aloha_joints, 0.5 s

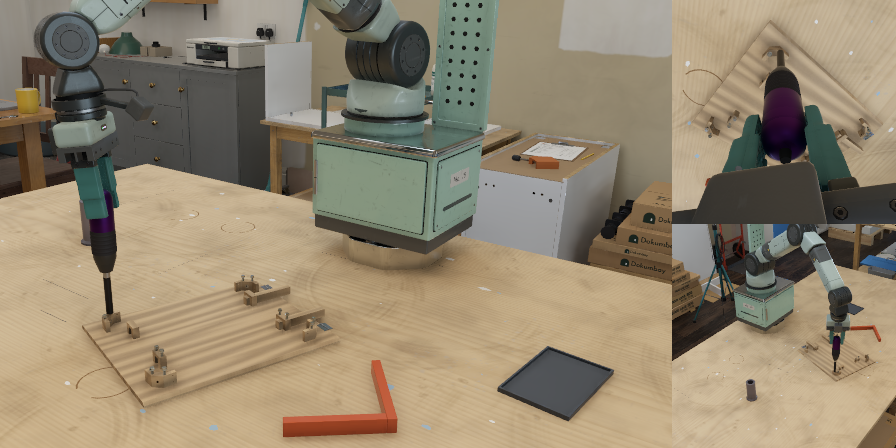R joints 10 49 -11 82 15 56 32, 532 -168 194, -7 9 -99, -84 -54 1, 34. Camera 1094 614 485, -78 -53 -33, -57 82 2
[0.166, 0.850, -0.190, 1.429, 0.258, 0.980, 0.550, 0.37]

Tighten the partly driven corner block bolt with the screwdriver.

[0.074, 0.911, -0.246, 1.312, 0.194, 1.090, 0.667, 0.00]
